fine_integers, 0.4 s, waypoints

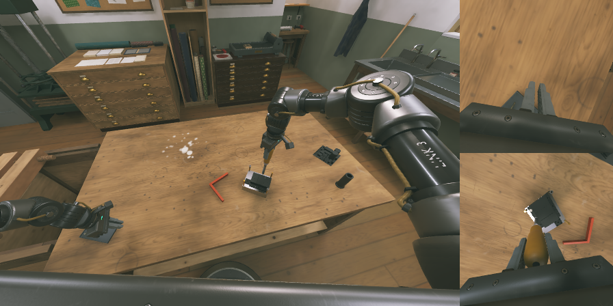R 620 -166 245, 1 1 -100, -74 67 0, 34. L 332 514 60, 15 -28 -95, -91 -41 -2, 8. Base. Camera 129 3 801, 66 2 -75, 3 -100 0
61974,-16581,24547,-12744,28606,37,3448,33151,51392,6046,24714,-16136,4219,789,0,0,0

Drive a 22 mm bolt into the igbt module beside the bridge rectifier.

61919,-16572,24669,-12754,28600,27,0,29852,65171,5252,26063,-17501,67,895,-1,1,0
